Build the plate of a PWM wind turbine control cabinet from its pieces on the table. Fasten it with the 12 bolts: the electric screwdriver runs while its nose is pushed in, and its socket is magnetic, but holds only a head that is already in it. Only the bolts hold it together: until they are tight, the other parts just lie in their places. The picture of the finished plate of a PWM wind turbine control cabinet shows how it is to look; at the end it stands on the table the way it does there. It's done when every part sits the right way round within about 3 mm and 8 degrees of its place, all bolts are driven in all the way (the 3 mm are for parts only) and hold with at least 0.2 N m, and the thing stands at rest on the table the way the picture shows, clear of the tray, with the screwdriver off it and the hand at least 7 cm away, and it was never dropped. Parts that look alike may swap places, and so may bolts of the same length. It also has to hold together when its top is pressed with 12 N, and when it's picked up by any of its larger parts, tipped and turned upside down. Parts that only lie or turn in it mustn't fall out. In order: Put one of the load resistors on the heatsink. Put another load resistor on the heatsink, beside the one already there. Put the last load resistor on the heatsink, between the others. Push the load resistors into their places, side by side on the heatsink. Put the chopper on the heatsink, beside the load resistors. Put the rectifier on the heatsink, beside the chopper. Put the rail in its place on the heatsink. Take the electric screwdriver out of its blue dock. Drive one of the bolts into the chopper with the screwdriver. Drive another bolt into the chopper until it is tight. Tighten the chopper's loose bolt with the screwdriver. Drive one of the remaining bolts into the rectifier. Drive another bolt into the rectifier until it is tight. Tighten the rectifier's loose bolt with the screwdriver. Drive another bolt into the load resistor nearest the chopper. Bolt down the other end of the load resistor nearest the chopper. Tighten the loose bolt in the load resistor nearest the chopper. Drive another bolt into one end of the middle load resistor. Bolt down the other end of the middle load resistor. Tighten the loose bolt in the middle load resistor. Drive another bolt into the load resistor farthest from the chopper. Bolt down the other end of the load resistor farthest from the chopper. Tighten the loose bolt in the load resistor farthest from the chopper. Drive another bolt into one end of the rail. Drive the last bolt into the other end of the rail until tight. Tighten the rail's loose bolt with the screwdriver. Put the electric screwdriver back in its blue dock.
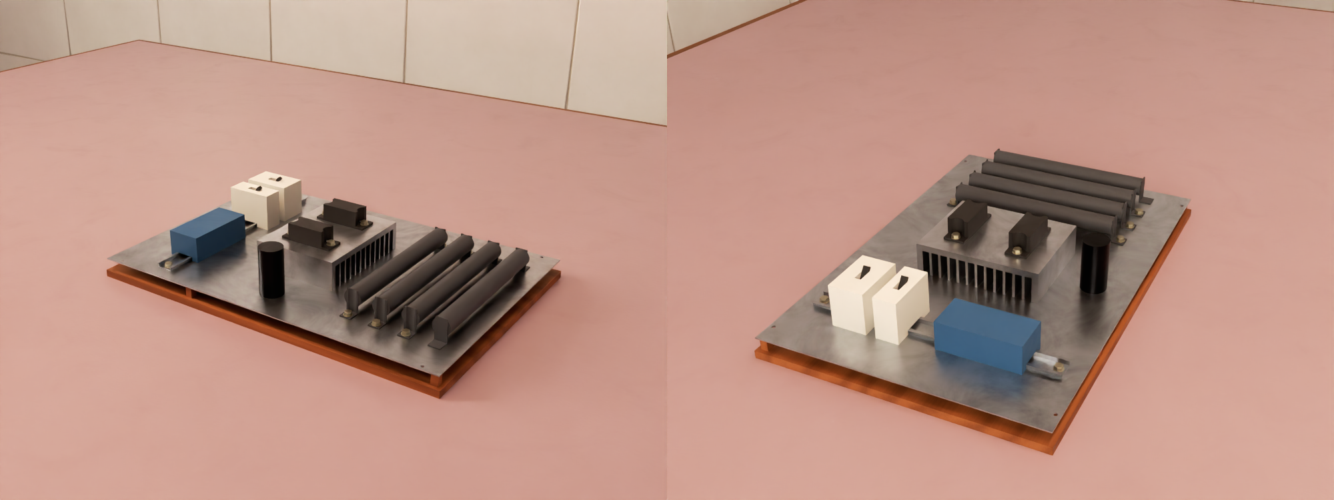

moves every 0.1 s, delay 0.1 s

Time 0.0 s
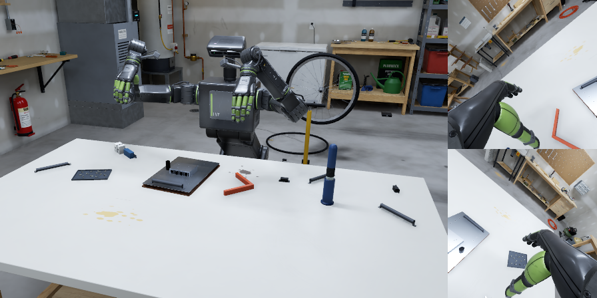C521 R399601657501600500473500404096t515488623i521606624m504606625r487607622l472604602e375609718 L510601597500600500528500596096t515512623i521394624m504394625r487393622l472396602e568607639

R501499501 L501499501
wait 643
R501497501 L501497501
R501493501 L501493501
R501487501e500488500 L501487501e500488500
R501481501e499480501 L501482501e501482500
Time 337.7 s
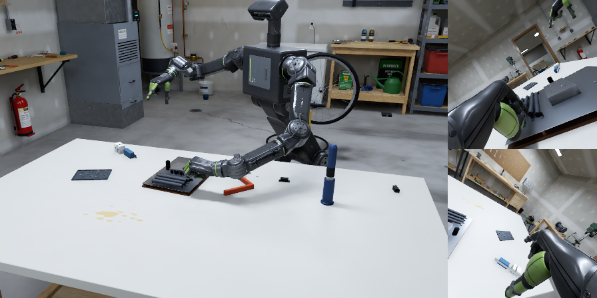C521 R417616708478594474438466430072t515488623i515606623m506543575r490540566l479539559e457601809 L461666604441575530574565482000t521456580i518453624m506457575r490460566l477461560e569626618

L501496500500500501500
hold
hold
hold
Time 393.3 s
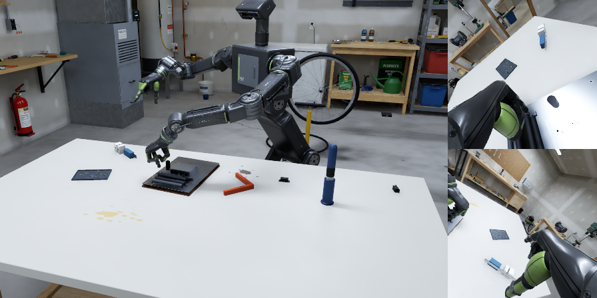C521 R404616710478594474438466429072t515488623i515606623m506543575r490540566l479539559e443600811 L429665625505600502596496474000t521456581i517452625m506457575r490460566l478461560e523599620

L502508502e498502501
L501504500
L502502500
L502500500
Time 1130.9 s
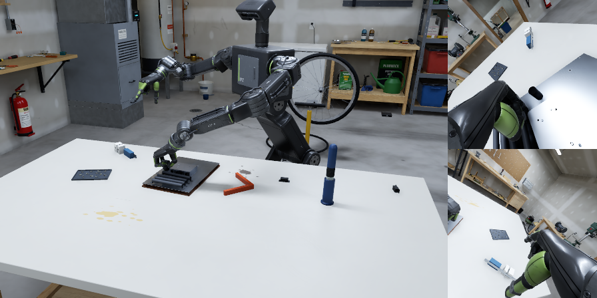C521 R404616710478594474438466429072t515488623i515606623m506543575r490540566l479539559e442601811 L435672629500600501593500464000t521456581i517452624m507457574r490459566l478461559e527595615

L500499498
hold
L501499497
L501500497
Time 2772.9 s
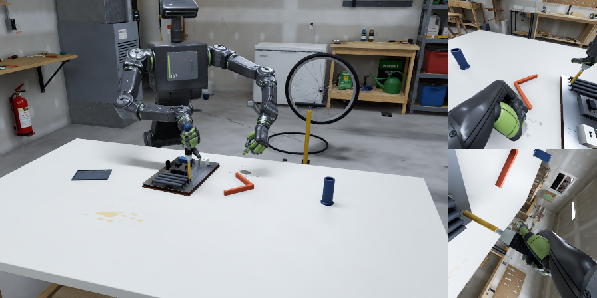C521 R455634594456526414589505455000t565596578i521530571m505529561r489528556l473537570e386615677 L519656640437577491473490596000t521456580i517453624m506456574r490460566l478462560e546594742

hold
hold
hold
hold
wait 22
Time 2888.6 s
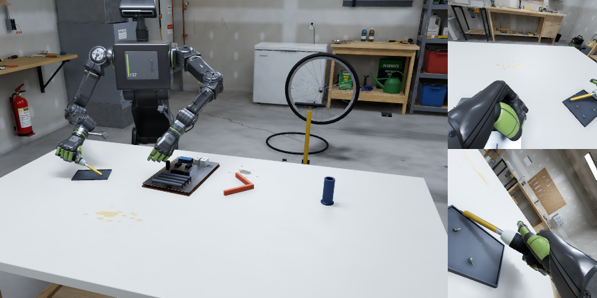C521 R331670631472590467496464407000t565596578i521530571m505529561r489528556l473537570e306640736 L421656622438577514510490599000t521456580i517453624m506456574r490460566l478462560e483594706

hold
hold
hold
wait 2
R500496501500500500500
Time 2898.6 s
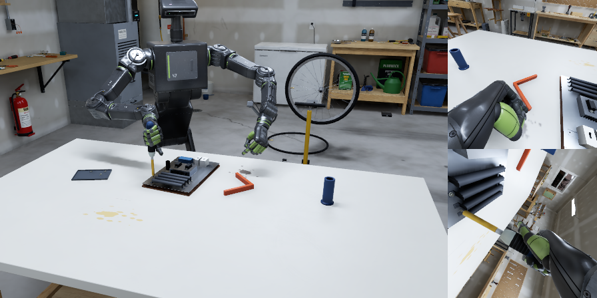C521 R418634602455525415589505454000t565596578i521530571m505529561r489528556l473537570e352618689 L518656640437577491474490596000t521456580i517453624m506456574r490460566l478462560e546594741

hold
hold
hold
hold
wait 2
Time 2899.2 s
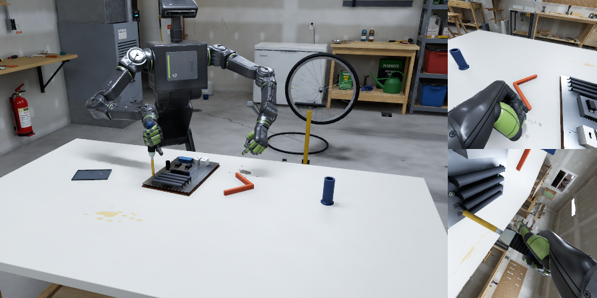C521 R418634602455525415589505454000t565596578i521530571m505529561r489528556l473537570e352618689 L518656640437577491474490596000t521456580i517453624m506456574r490460566l478462560e546594741

hold
hold
hold
hold
hold
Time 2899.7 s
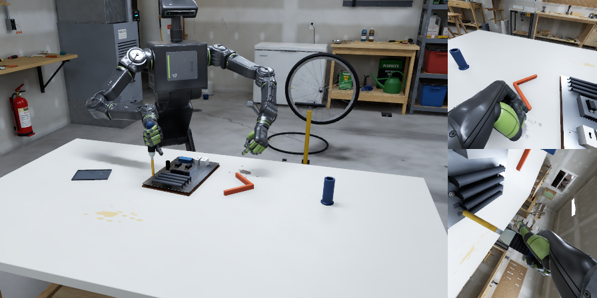C521 R418634602455525415589505454000t565596578i521530571m505529561r489528556l473537570e352618689 L518656640437577491474490596000t521456580i517453624m506456574r490460566l478462560e546594741

hold
hold
hold
hold
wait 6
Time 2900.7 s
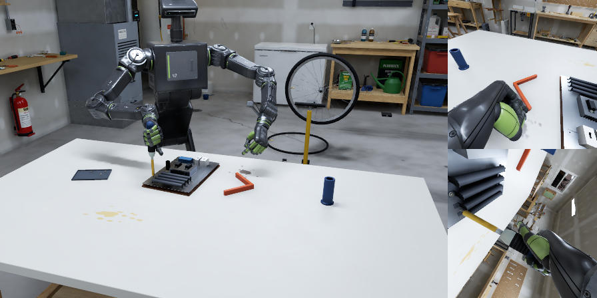C521 R418634602455525415589505454000t565596578i521530571m505529561r489528556l473537570e352618689 L518656640437577491474490596000t521456580i517453624m506456574r490460566l478462560e546594741

hold
hold
hold
hold
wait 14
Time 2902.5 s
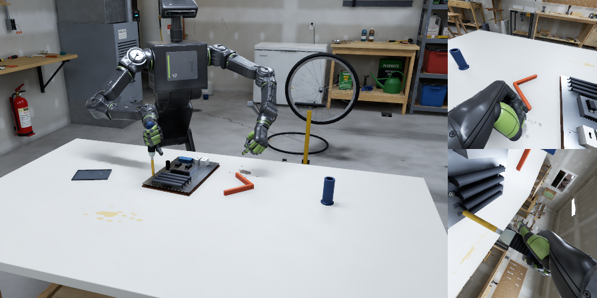C521 R418634602455525415589505454000t565596578i521530571m505529561r489528556l473537570e352618689 L518656640437577491474490596000t521456580i517453624m506456574r490460566l478462560e546594741

hold
hold
hold
hold
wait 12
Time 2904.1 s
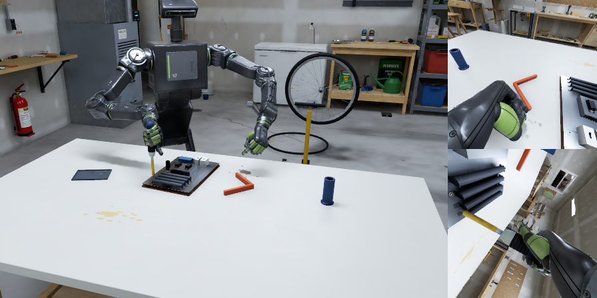C521 R418634602455525415589505454000t565596578i521530571m505529561r489528556l473537570e352618689 L518656640437577491474490596000t521456580i517453624m506456574r490460566l478462560e546594741

hold
hold
hold
hold
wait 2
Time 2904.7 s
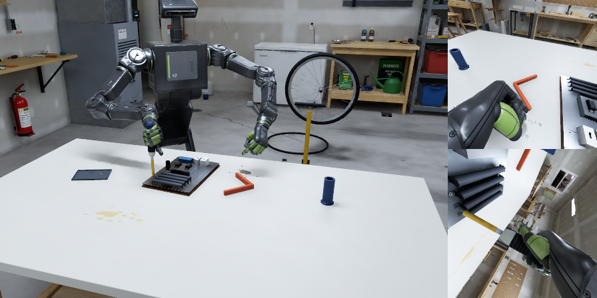C521 R418634602455525415589505454000t565596578i521530571m505529561r489528556l473537570e352618689 L518656640437577491474490596000t521456580i517453624m506456574r490460566l478462560e546594741

hold
hold
hold
hold
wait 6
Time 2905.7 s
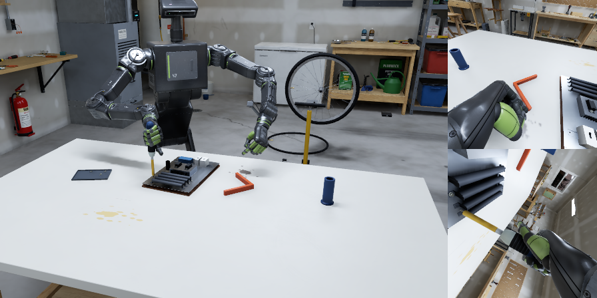C521 R418634602455525415589505454000t565596578i521530571m505529561r489528556l473537570e352618689 L518656640437577491474490596000t521456580i517453624m506456574r490460566l478462560e546594741

hold
hold
hold
hold
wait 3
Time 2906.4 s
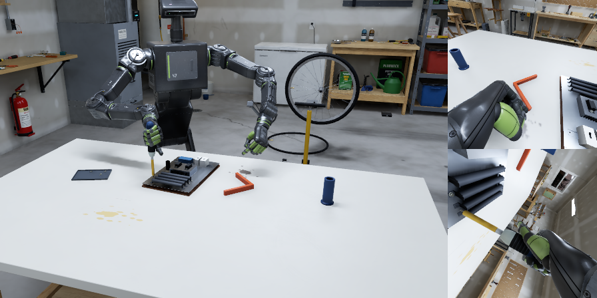C521 R418634602455525415589505454000t565596578i521530571m505529561r489528556l473537570e352618689 L518656640437577491474490596000t521456580i517453624m506456574r490460566l478462560e546594741

hold
hold
hold
hold
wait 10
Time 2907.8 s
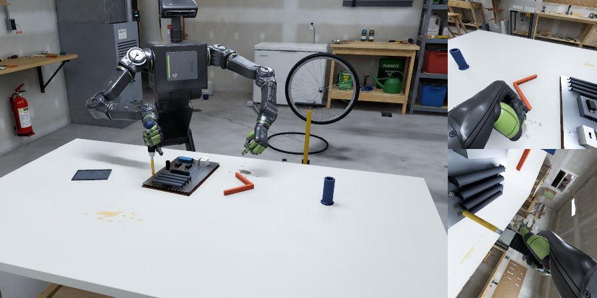C521 R418634602455525415589505454000t565596578i521530571m505529561r489528556l473537570e352618689 L518656640437577491474490596000t521456580i517453624m506456574r490460566l478462560e546594741

hold
hold
hold
hold
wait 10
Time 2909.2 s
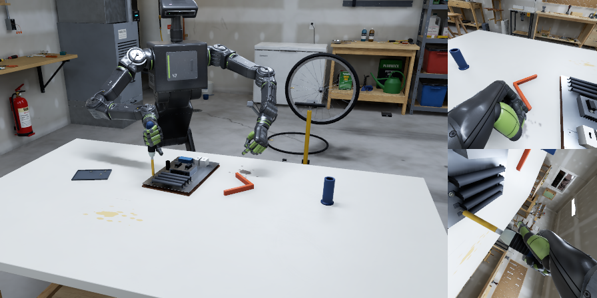C521 R418634602455525415589505454000t565596578i521530571m505529561r489528556l473537570e352618689 L518656640437577491474490596000t521456580i517453624m506456574r490460566l478462560e546594741

hold
hold
hold
hold
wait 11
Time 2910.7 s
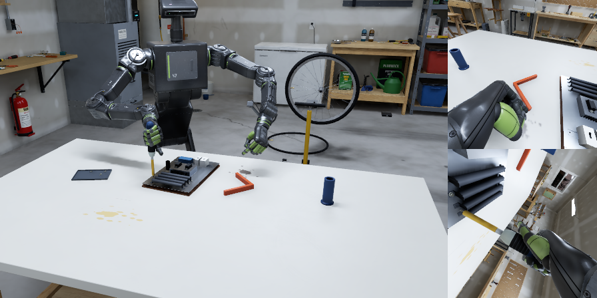C521 R418634602455525415589505454000t565596578i521530571m505529561r489528556l473537570e352618689 L518656640437577491474490596000t521456580i517453624m506456574r490460566l478462560e546594741

hold
hold
hold
hold
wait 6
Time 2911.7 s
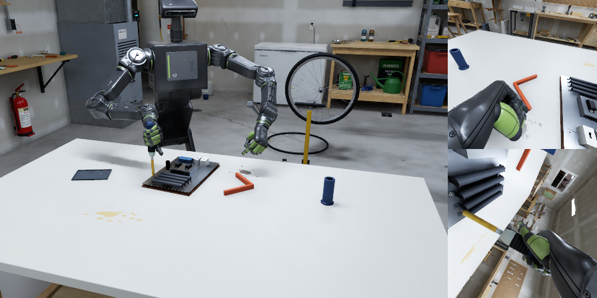C521 R418634602455525415589505454000t565596578i521530571m505529561r489528556l473537570e352618689 L518656640437577491474490596000t521456580i517453624m506456574r490460566l478462560e546594741

hold
hold
hold
hold
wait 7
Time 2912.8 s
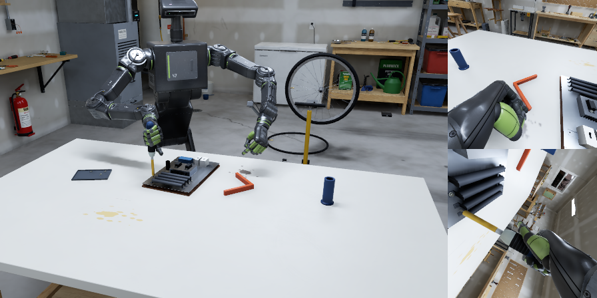C521 R418634602455525415589505454000t565596578i521530571m505529561r489528556l473537570e352618689 L518656640437577491474490596000t521456580i517453624m506456574r490460566l478462560e546594741

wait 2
R500499502
R501502501
R501505500
R501505500
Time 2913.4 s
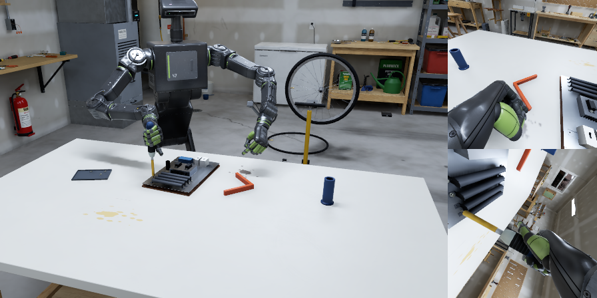C521 R418635602455525415589505454000t565596578i521530571m505529561r489528556l473537570e352619689 L518656640437577491474490596000t521456580i517453624m506456574r490460566l478462560e546594741

R501504501
hold
R500500502
R500499502
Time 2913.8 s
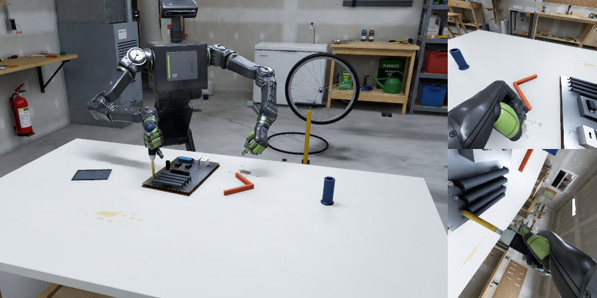C521 R418637601455525415589505454000t565596578i521530571m505529561r489528556l473537570e353620690 L518656640437577491474490596000t521456580i517453624m506456574r490460566l478462560e546594741

hold
hold
hold
hold
hold
hold
hold
hold
hold
R500499501
hold
hold
hold
hold
Rr500501497
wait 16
R500498502
hold
R501497501
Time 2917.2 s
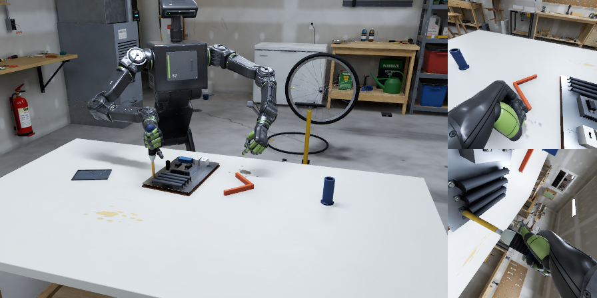C521 R418637602455526415589505454000t565596578i521530571m505529561r489528556l473537570e353620690 L518656640437577491474490596000t521456580i517453624m506456574r490460566l478462560e546594741

hold
R501498501
R501498501
hold
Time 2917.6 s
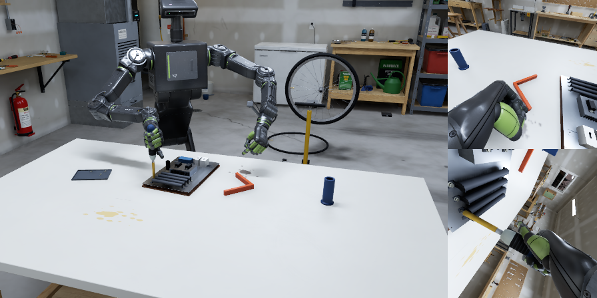C521 R418637602455525415589505454000t565596578i521530571m505529561r489528556l473537570e353620690 L518656640437577491474489596000t521456580i517453624m506456574r490460566l478462560e546594741

R500498501
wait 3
R501498501
hold
hold
R500499502
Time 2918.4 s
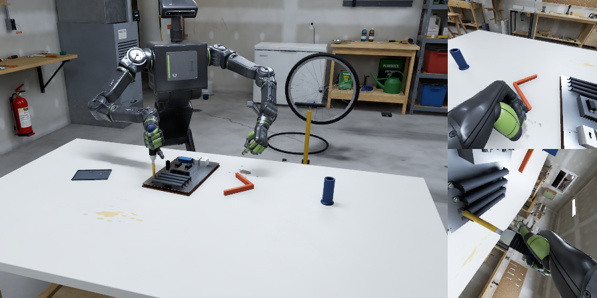C521 R419637601455525415589505454000t565596578i521530571m505529561r489528556l473537570e353620689 L518656640437577491474490596000t521456580i517453624m506456574r490460566l478462560e546594741

hold
hold
R499498502
hold
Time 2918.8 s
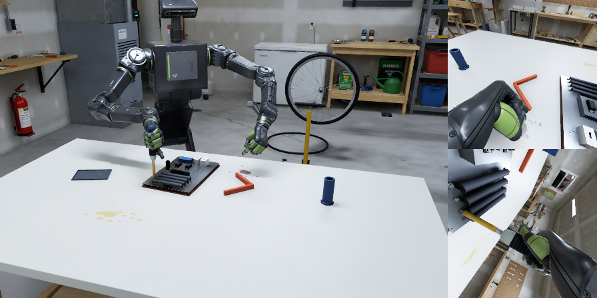C521 R419638602455525414589505454000t565596578i521530571m505529561r489528556l473537570e353620690 L518656640437577491474490596000t521456580i517453624m506456574r490460566l478462560e546594741

R499498501501500499500
hold
R500497501
hold
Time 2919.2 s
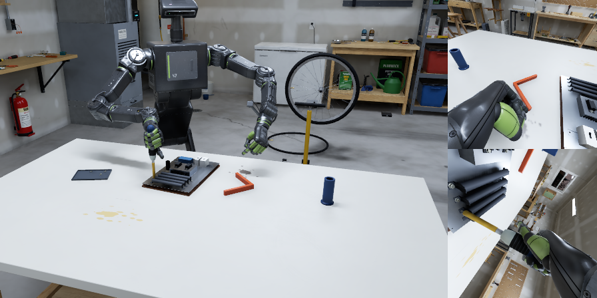C521 R418638602455526415589505455000t565596578i521530571m505529561r489528556l473537570e353620690 L518656640437577491474490596000t521456580i517453624m506456574r490460566l478462560e546594741

hold
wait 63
R500497501
hold
hold
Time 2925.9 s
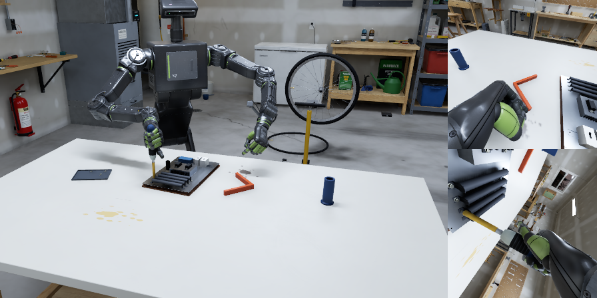C521 R418637602455526415589505455000t565596578i521530571m505529561r489528556l473537570e353620690 L518656640437577491474490596000t521456580i517453624m506456574r490460566l478462560e546594741

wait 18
R500500502
hold
R501500501
hold
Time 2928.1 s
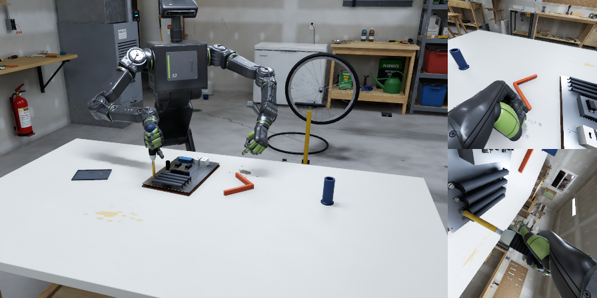C521 R418638602455526415589505454000t565596578i521530571m505529561r489528556l473537570e353620690 L518656640437577491474490596000t521456580i517453624m506456574r490460566l478462560e546594741

hold
R500498502
hold
hold
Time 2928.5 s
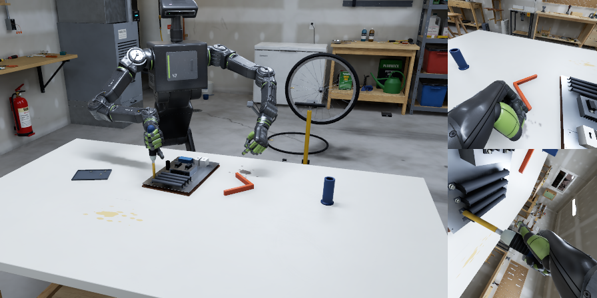C521 R418638602455526415589505455000t565596578i521530571m505529561r489528556l473537570e353620690 L518656640437577491474489596000t521456580i517453624m506456574r490460566l478462560e546594741

hold
R499498501
hold
R500498500
hold
R501498501
hold
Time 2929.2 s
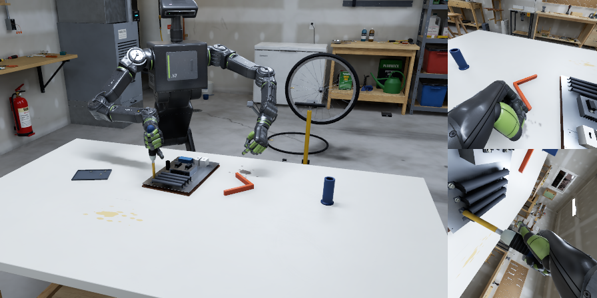C521 R418638601455526415589505455000t565596578i521530571m505529561r489528556l473537570e353620690 L518656640437577491474490596000t521456580i517453624m506456574r490460566l478462560e546594741

R500498502
R500498502500500500500
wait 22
R500500502
hold
hold
